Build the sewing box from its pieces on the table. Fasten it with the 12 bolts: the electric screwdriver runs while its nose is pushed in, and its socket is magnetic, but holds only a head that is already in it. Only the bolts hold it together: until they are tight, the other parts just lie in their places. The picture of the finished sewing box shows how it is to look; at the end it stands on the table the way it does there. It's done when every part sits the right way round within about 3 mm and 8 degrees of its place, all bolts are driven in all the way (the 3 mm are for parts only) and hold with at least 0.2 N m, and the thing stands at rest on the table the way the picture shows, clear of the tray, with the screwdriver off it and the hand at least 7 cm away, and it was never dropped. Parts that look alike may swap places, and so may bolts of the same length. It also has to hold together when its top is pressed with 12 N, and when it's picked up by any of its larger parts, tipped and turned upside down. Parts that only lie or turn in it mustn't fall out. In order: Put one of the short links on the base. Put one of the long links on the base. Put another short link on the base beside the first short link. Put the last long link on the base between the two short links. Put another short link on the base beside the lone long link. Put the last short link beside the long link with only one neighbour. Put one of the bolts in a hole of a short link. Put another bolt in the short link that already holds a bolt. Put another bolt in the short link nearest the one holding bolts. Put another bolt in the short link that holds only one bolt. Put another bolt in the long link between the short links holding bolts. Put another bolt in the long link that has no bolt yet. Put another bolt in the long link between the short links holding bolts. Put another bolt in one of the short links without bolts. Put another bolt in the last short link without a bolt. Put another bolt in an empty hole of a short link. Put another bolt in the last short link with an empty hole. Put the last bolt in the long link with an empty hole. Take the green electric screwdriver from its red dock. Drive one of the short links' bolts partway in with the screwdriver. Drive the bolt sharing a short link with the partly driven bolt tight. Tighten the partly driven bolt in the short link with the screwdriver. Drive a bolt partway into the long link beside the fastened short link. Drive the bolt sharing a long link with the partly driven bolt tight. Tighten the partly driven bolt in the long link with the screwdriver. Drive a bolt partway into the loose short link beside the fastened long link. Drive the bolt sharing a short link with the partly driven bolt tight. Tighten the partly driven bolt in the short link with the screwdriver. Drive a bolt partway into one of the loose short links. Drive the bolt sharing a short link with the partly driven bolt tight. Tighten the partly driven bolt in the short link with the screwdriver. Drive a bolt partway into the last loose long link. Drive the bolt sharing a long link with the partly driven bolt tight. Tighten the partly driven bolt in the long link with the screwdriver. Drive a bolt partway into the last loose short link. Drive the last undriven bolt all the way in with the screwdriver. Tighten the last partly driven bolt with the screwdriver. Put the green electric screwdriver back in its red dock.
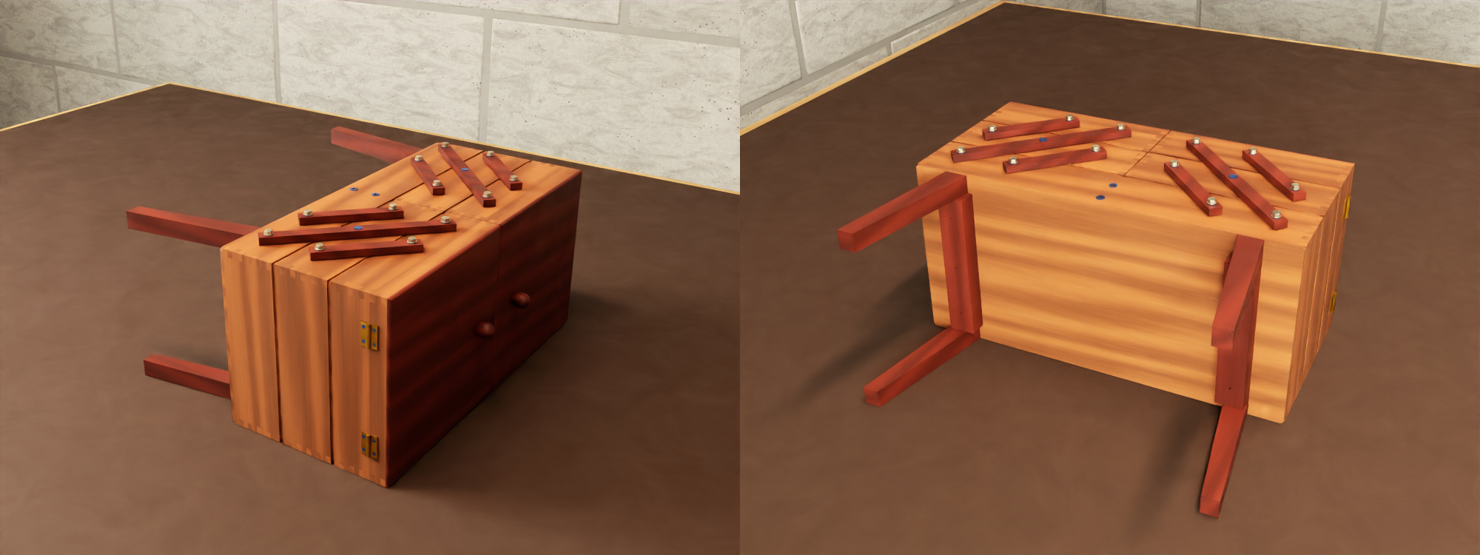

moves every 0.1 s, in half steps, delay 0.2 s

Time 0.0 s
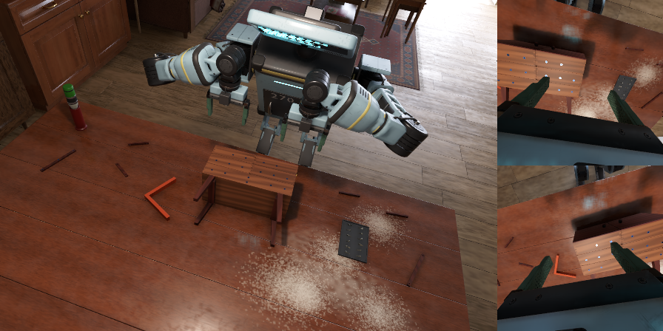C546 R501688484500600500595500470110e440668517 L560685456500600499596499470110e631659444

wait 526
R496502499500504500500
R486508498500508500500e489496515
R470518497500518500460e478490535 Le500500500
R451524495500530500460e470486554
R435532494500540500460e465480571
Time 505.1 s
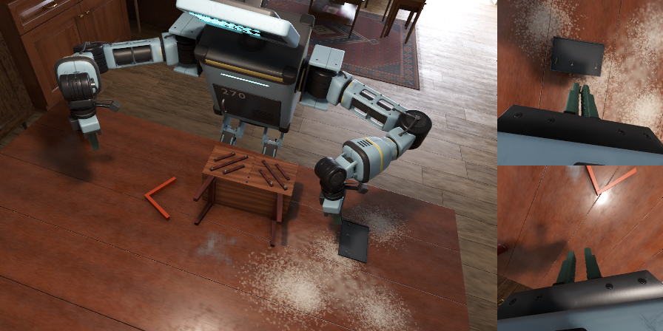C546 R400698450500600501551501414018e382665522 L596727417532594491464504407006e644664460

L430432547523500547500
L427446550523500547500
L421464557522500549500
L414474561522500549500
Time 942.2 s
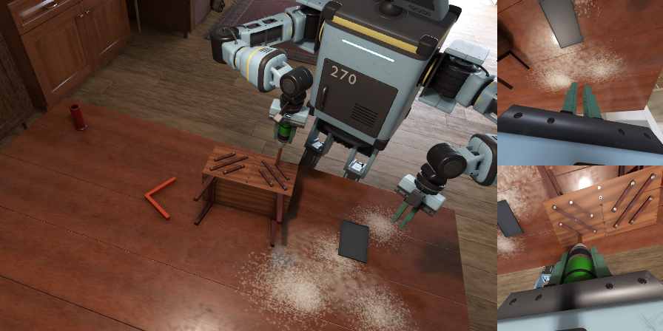C546 R546686460499600501404499529037e496639517 L624694391475594476568499427012e713630411

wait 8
R500506500
R500500500
R500494500
R500490500
R500492500
hold
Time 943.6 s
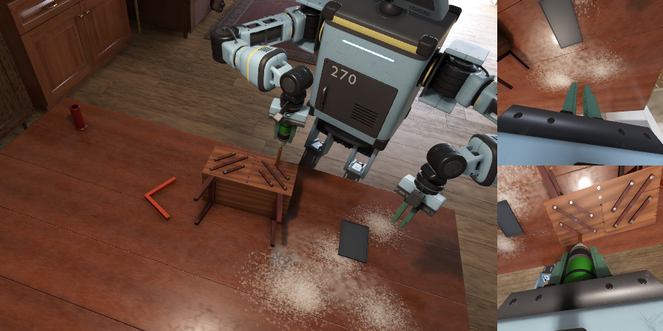C546 R546685460500600501404499529037e496638517 L624694391475594476568499427012e713630411

R502496501
hold
R500498500
hold
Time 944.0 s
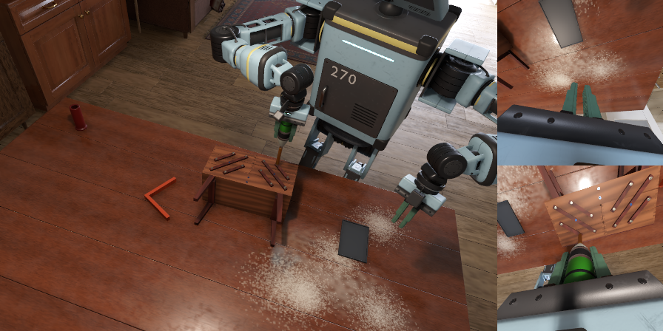C546 R546684460500600501404500529037e496638517 L624693390475594476568499427012e713630411

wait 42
R500496500
R500492500
R502486501
R502480501
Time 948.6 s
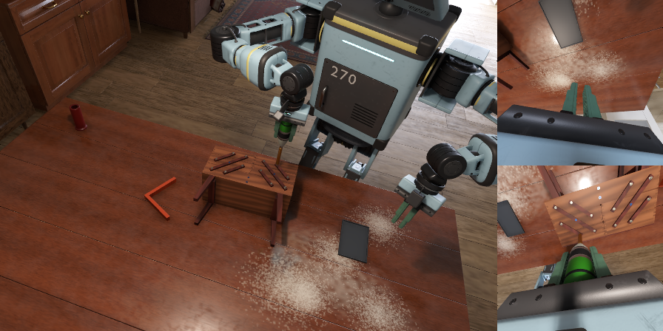C546 R546684460500600501404500529037e496638517 L624694390475594476568499427012e713630411

R500474500
R500474500
R500478500
R500482500
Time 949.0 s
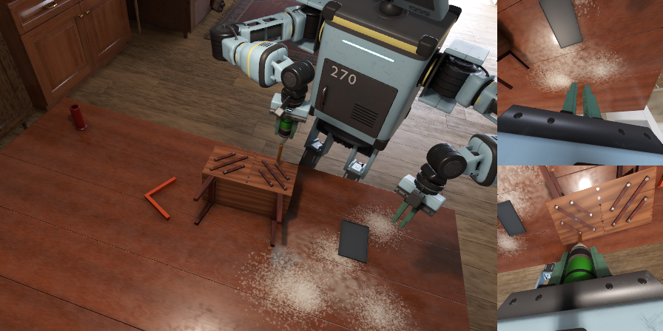C546 R546680461500600501404500529037e496636517 L624694390475594476568499427012e713630411

R500488500
hold
hold
hold
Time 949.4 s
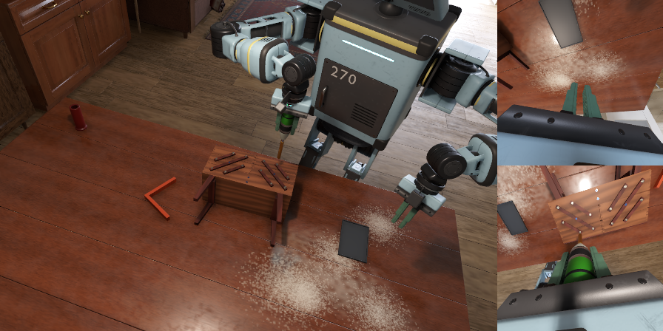C546 R546677461500600501404500529037e496634517 L624694390475594476568499427012e713630411

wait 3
B500499500
B501497500
B502494500
B503491500
R497498501 B504489500
B505487500
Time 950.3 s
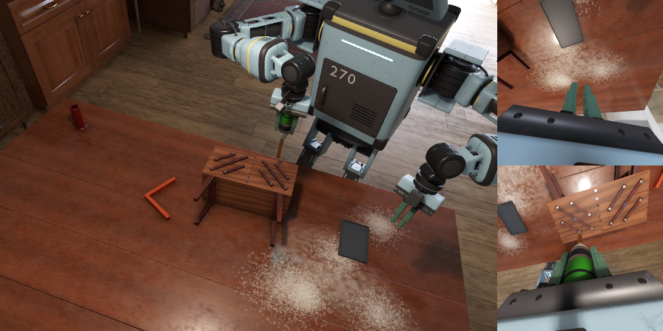C546 R545676461500600501404499529037e495634517 L623694391475594476568499427012e712630412

B506484500
B507482500
B508480500
B509478500
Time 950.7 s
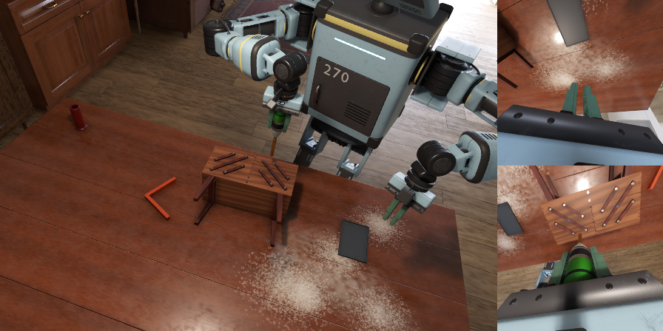C546 R540676463500600501404499529037e489634519 L617694393475594476568499427012e706630413

B509476500
B510474500
B510471500
B511470500
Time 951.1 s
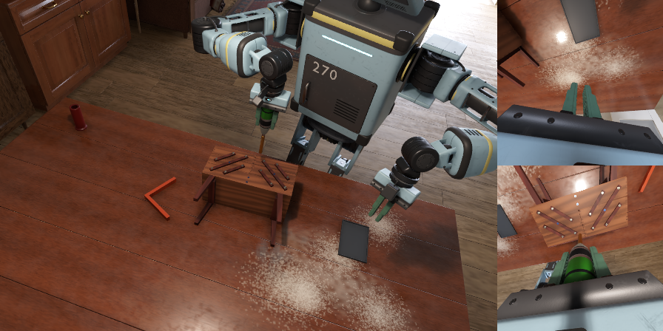C546 R530676465500600501404500529037e479634522 L607694395475594476568499427012e696630416

B512468500
B513467500
B513466500
B513465500
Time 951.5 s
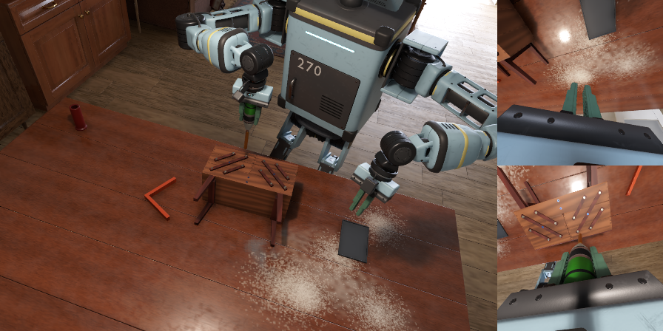C546 R516676470500600501404500529037e465634526 L594694399475594476568499427012e683630420

B513463500
B514462500
B515461500
B515461500
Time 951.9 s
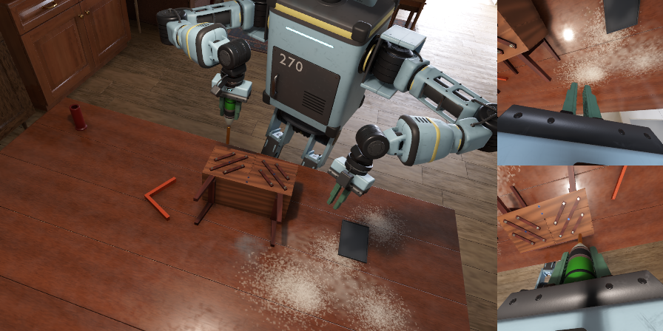C546 R500676474500600501404499529037e450634530 L578694404475594476568499427012e667630425

B515461501
B515460501
B515460500
B515460500
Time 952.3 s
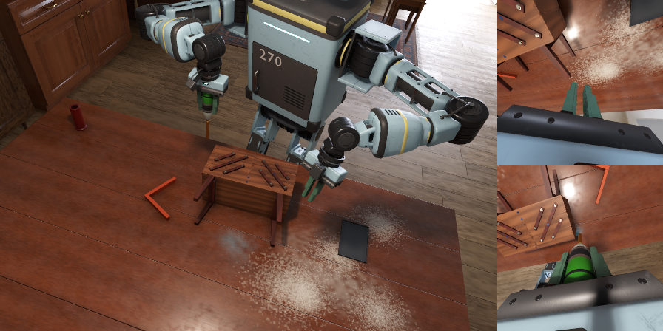C546 R483677479500600501404500529037e432634535 L560694409475594476568499427012e650630430

B515460500
B514460500
B514461500
B514462500
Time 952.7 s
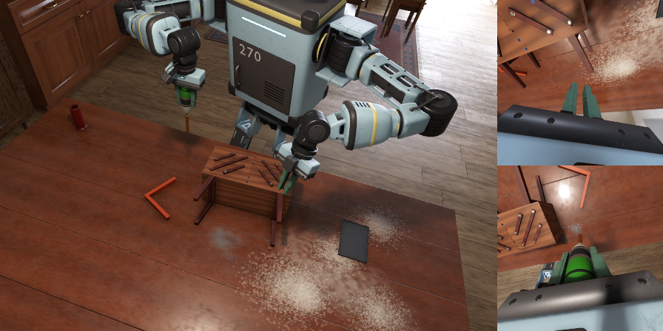C546 R465677484500600501404500529037e414634540 L542694414475594476568499427012e632630435

B514463500
B514463500
B514464500
B513466500
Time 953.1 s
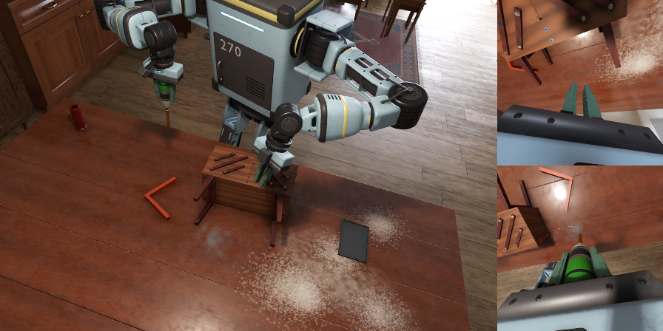C546 R448676490500600501404500529037e397634546 L525694420475594476568499427012e615630440

B512467500
B512469500
B511470500
B510472500
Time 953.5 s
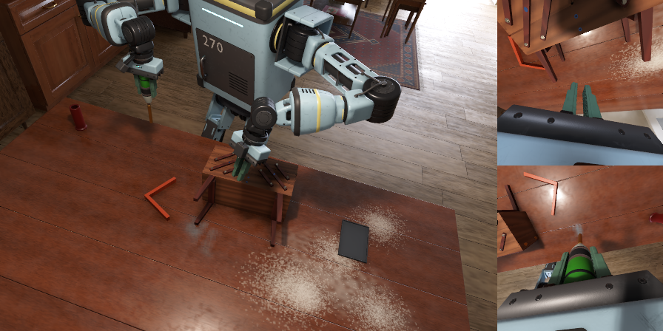C546 R432677494500600501404500529037e381634550 L510694424476594476568499427012e599630445

B510474500
B509476500
B508478500
B507480500
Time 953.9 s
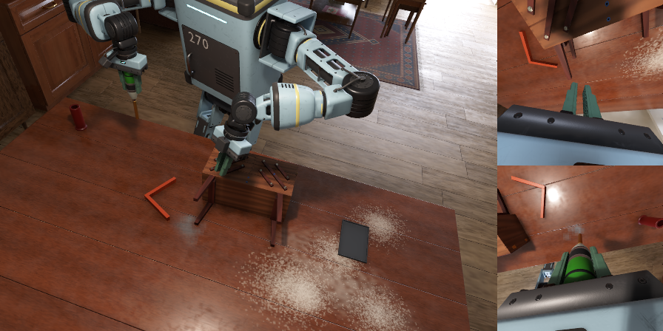C546 R419677498500600501404500529037e369634554 L497694428476594476568499427012e586630449

B507482500
B506485500
B505487500
B504489500
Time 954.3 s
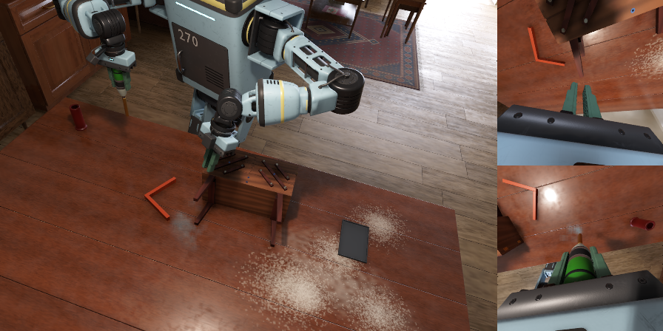C546 R410676501500600501404500529037e360634557 L488694431475594476568499427012e577630451

B503492500
B502495500
B501497500
hold
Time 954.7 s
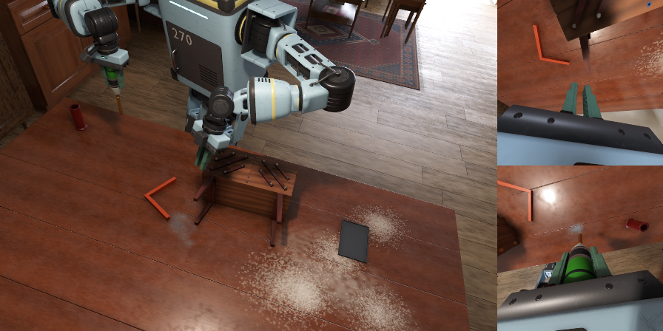C546 R405677502500600501404500529037e355634558 L483694432476594476568499427012e572630453

hold
hold
hold
hold
hold
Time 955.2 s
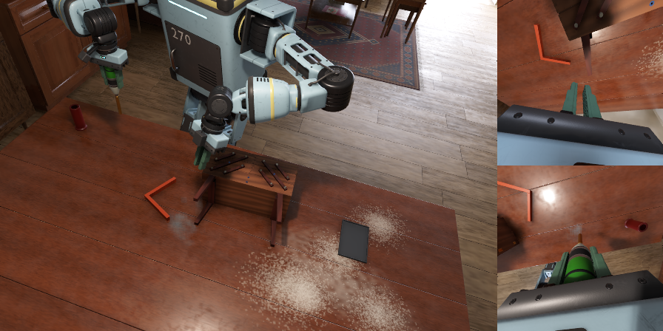C546 R405677502500600501404500529037e354634558 L482694432475594476568499427012e572630453

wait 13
R495498503500504500500
R485498508500510500500
R470498516500522500500
R452498525500534500500
R433496531500546500500
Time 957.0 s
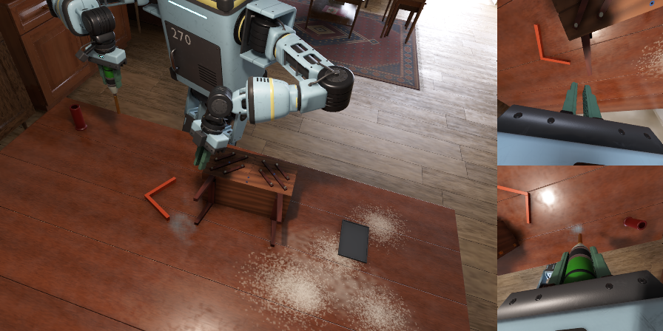C546 R402677503500600501406500534037e353634560 L482694432475594476568499427012e572630453

R421496536500556500500
R416496540500560500500
R415498542502562501500
R413502542502562501500
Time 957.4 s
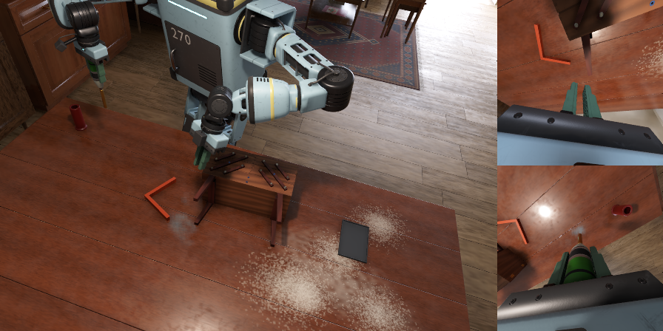C546 R387676510500600500425500566037e348634572 L482694432475594476568499427012e572630453

R415510542500558500500
R421520538500554500500
R428528534500550500500
R434534529502546501500
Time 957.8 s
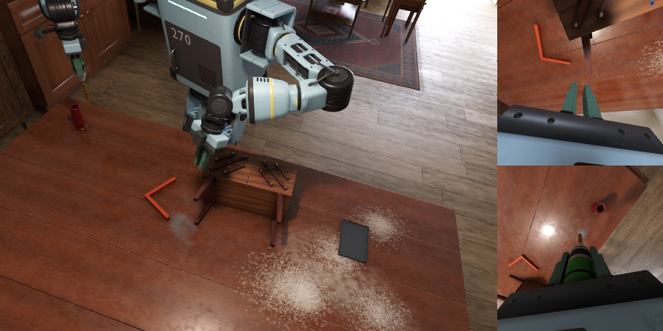C546 R369678520501600500461500592037e344635589 L482694432475594476568499427012e572630453

R437536526501544503500
R443536526499538502500
R453530523500532500500
R467520517500524500500e502498521
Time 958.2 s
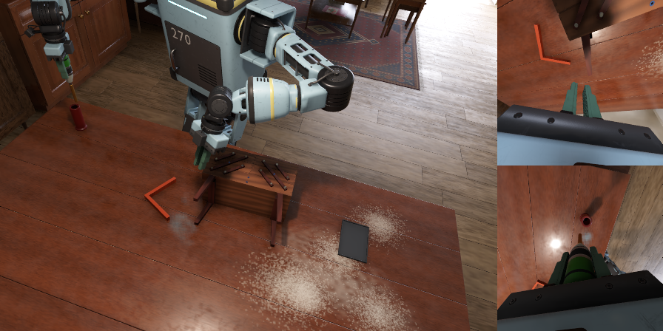C546 R355686526500600501495499600037e343637600 L482694432475594476568499427012e572630453

R478512510500516500500
R490504505
R497502503500502500500
hold
